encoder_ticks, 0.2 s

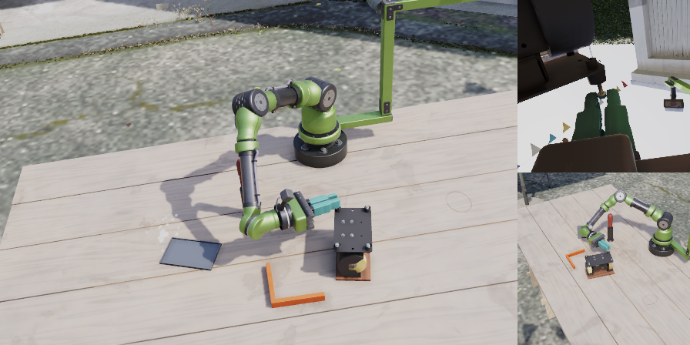R joints 50 62 30 83 -7 127 1, 383 -35 137, -21 98 -2, -98 -21 4, 8. Camera 1516 -245 1210, -77 2 -64, 11 99 -11
2613,2749,2392,2991,1967,3498,2060,8

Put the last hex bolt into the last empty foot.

2608,2753,2392,2983,1969,3499,2063,0
